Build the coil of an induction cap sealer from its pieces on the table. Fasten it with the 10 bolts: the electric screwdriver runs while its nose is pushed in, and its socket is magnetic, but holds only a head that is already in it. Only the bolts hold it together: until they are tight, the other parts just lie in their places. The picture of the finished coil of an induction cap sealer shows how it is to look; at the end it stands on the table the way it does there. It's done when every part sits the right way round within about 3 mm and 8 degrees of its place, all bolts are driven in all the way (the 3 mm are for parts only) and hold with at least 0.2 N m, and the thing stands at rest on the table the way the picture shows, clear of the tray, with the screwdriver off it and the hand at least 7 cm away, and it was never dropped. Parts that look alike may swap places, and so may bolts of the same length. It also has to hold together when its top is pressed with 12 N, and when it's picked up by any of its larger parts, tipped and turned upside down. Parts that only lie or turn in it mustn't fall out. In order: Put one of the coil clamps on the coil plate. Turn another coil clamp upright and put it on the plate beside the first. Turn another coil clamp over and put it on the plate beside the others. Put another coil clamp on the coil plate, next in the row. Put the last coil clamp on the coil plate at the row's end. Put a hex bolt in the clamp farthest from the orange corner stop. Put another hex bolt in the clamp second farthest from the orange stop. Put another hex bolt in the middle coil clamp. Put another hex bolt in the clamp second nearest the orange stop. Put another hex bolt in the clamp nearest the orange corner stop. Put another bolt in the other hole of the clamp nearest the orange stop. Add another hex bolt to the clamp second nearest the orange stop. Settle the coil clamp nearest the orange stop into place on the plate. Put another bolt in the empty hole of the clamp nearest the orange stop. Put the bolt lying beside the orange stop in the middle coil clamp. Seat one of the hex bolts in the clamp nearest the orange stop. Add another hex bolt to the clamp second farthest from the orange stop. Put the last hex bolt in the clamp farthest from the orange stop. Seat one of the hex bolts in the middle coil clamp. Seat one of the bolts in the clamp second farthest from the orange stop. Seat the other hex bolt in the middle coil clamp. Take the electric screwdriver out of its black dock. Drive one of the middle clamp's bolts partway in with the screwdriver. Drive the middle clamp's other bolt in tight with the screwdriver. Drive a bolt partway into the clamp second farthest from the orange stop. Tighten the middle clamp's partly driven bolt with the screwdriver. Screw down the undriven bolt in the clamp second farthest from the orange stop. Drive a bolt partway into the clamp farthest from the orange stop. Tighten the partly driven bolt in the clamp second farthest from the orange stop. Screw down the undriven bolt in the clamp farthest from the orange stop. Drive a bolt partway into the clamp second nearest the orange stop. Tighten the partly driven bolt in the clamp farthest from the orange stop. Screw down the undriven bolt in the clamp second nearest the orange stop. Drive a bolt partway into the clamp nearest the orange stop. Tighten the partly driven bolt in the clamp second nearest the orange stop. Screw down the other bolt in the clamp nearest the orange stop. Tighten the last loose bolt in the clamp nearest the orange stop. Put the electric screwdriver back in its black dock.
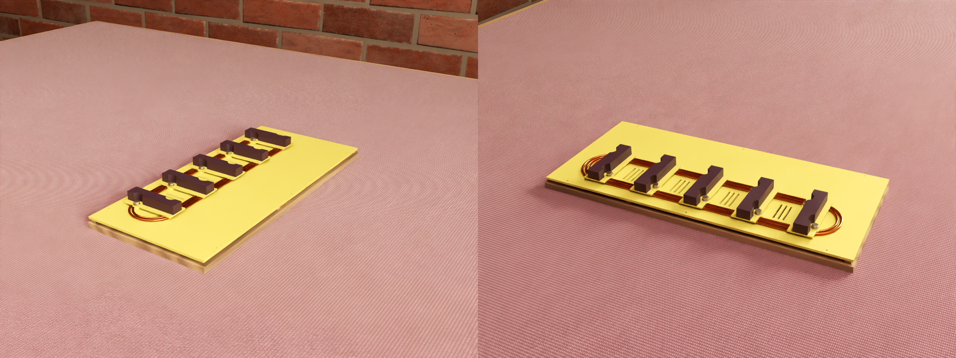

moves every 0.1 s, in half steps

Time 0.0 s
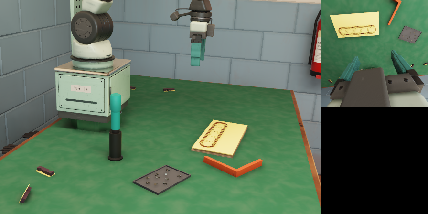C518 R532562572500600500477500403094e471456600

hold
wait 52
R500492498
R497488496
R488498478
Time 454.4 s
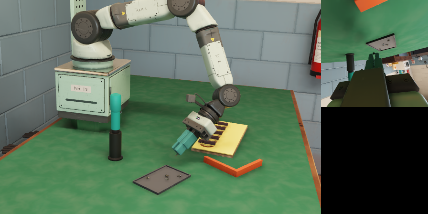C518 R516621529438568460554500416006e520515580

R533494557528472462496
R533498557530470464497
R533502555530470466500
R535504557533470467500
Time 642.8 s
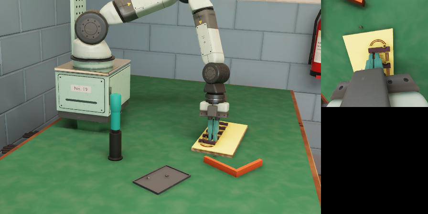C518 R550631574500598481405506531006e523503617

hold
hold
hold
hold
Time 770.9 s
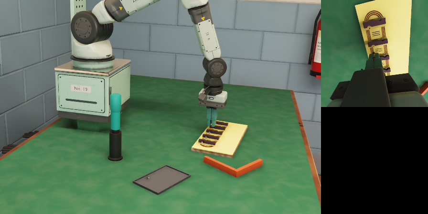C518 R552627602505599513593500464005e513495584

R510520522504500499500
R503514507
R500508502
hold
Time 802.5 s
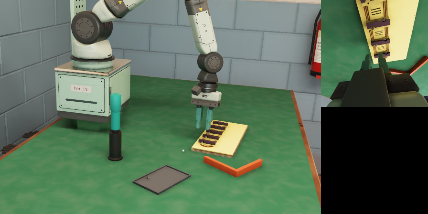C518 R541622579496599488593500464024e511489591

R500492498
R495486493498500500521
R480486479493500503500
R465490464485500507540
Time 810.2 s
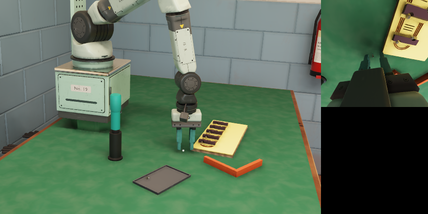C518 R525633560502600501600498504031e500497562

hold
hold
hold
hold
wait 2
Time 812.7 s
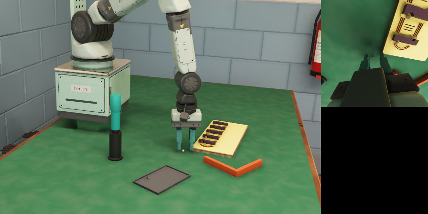C518 R525633560502600501600498504031e500497562

hold
hold
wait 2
R490506500499500504493
R486508501
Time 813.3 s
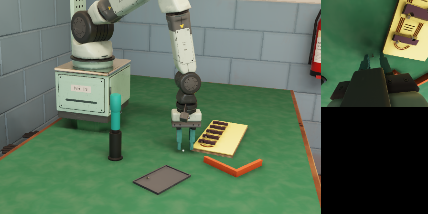C518 R525633560502600501600498504031e500496562

R484510499
R480512500499500506493
R496504499
R500504500498500502494
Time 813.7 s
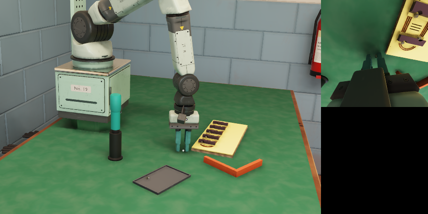C518 R523635560501600500600499504019e501497562

R502504498
R500504500
R500506500
hold
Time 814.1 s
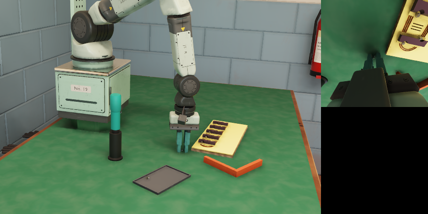C518 R523636560500600500600500504013e502498563

hold
hold
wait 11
R502500500
R504500501
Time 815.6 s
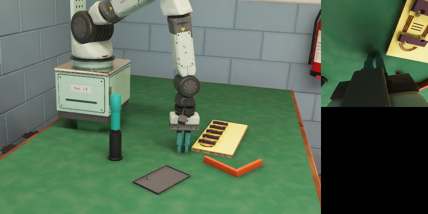C518 R523636560500600500600500504013e502498562

R505500503
hold
hold
hold
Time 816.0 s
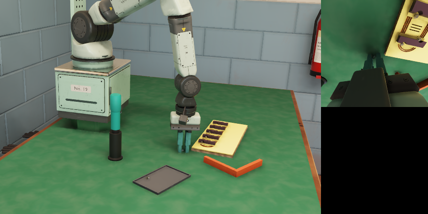C518 R524636560500600500600500504013e502499563

hold
hold
hold
hold
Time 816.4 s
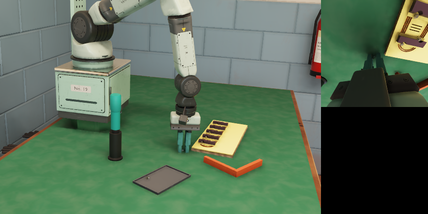C518 R524636560500600500600500504013e502499563

hold
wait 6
R502498498
hold
hold
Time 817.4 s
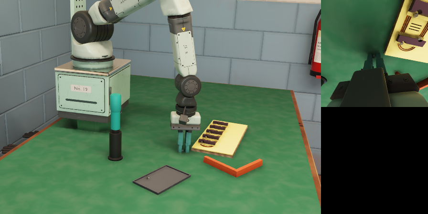C518 R524636560500600500600500504013e502498562

hold
hold
hold
hold
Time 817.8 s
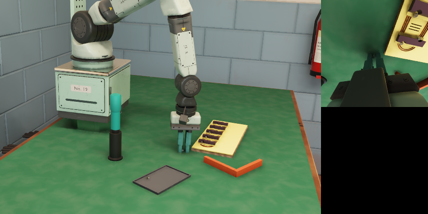C518 R524636560500600500600500504013e502498562

hold
hold
hold
hold
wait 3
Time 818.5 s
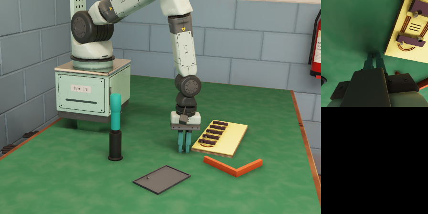C518 R524636560500600500600500504013e502498562

hold
R500500500500500500497
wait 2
R500500500500500500497
hold
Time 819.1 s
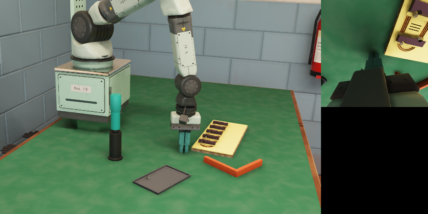C518 R524636560500600500600500504006e502498562

hold
hold
R500496500
R500492500
R500488500
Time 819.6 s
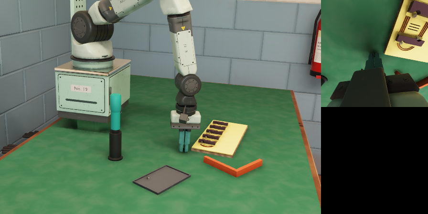C518 R524635560500600500600500504006e502498562

R500484500
hold
hold
R498500500
hold
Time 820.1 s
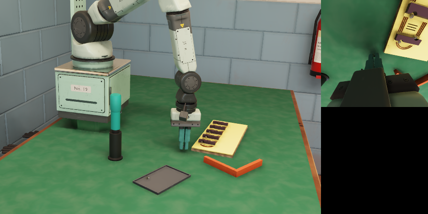C518 R524633560500600500600500504006e500496562

hold
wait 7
R500492500
R500482498
R499472492500512500500
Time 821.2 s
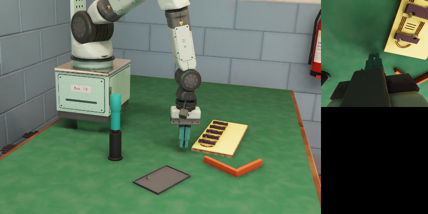C518 R523630560500600500600500503006e499495562

R497462482496530499500
R493466475494546501500
R491480475494552501500
R489490476492556501500
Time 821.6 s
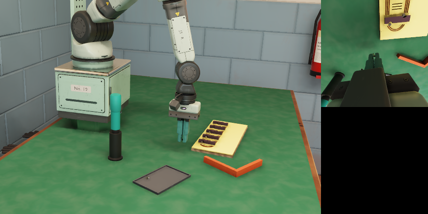C518 R522624555499600496595500469006e496489564

R489494474493558503500
R491496473493558505500
R491496475493558505500
R491498475493556505500
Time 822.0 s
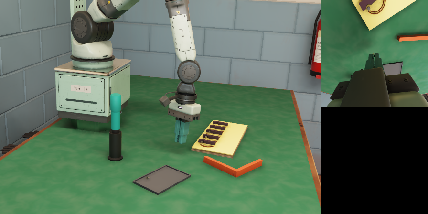C518 R520623549492599492572500431006e499489568

R491498475495556505500
R491498475495556507500
R491498475495558507500
R491500475497556507500
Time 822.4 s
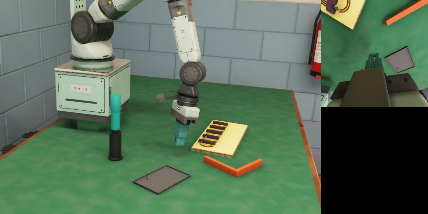C518 R518623544485599494537500407006e500490568

R491498475498556509500
R491498475498558509500
R494498477499558508500
R491500475501556508500
